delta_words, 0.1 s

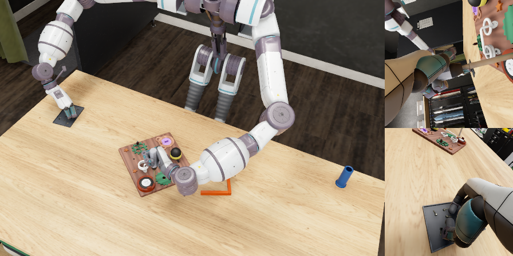R -541 1387 1390, 11 99 11, 58 3 -81, 3, tips 24 41 133, 27 75 135, 8 54 93. L -158 1213 964, -95 29 11, -6 15 -99, 0, tips 82 -119 97, 31 -42 82, 8 -45 73. Base. Camera 2149, 4 72 69, 100 -5 0

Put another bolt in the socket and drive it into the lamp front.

R down 2 tipaway 0 open 2t501499500i499503501m500500500 L right 0 tipaway 0t502501501i500497496m500496495 B500500500
